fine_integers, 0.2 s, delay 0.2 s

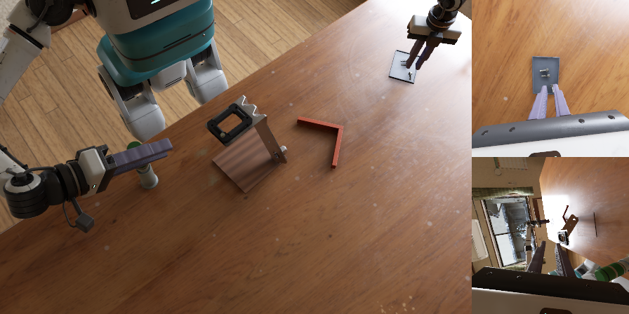R 447 -201 1077, 0 94 -33, -27 -32 -91, 25. L 463 607 811, -1 -2 -100, 69 72 -2, 17. Base. Camera 868 -302 1828, -38 25 -89, 55 83 0
44680,-20057,107656,-18951,2576,1814,2532,46326,60712,81118,11684,29144,-308,1662,0,0,0

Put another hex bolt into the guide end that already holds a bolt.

44685,-20047,107626,-18956,2583,1838,2532,46308,61298,80286,11123,29346,-93,1662,-12,3,4
